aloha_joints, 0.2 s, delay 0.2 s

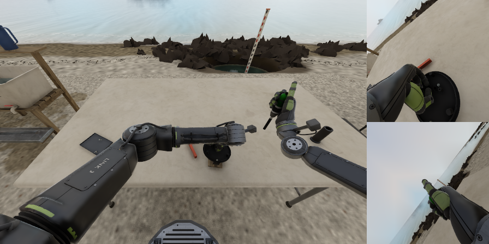R joints 27 73 -47 114 124 48 28, 552 -345 302, 81 54 20, 51 -84 22, 0, tips 68 94 80, 22 47 83, 6 36 71, -12 35 71, -28 43 74. L joints 72 -14 -91 70 40 -96 104, 463 -151 56, -7 -2 -100, -94 -35 7, 0, tips 17 -35 106, 19 -55 108, 7 -43 69, -10 -40 62, -21 -39 56. Torso joints 378. Base. Head 0 45. Camera 103 -4 589, 71 0 -71, 0 -100 0
[1.251, -0.245, -1.594, 1.228, 0.702, -1.672, 1.822, 0.00, 0.017, -0.035, 0.106, 0.019, -0.055, 0.108, 0.007, -0.043, 0.069, -0.010, -0.040, 0.062, -0.021, -0.039, 0.056, 0.473, 1.266, -0.815, 1.985, 2.167, 0.839, 0.490, 0.00, 0.068, 0.094, 0.080, 0.022, 0.047, 0.083, 0.006, 0.036, 0.071, -0.012, 0.035, 0.071, -0.028, 0.043, 0.074, 0.378, 0.000, 0.000, 0.000, 0.001, 0.786]

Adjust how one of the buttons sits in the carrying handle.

[1.250, -0.245, -1.596, 1.227, 0.701, -1.669, 1.822, 0.09, 0.017, -0.029, 0.107, 0.018, -0.061, 0.108, 0.007, -0.043, 0.069, -0.010, -0.041, 0.062, -0.021, -0.039, 0.056, 0.475, 1.269, -0.815, 1.988, 2.172, 0.837, 0.485, 0.00, 0.064, 0.096, 0.080, 0.022, 0.047, 0.081, 0.005, 0.038, 0.070, -0.012, 0.036, 0.068, -0.028, 0.043, 0.072, 0.378, 0.000, 0.000, 0.000, 0.001, 0.786]
